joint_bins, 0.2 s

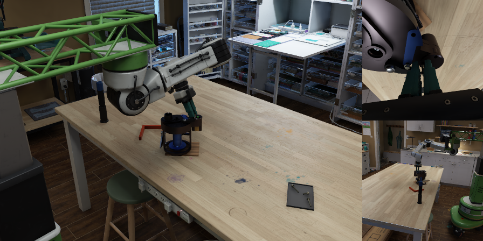R joints 15 103 -114 92 -90 87 -24, 785 139 176, 10 -40 -91, 99 15 4, 11. Torso joints 408. Base. Camera -337 -894 896, 64 63 -44, 69 -72 -2

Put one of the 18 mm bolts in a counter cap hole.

126 128 127 127 127 129 129 0 128 128 128 128
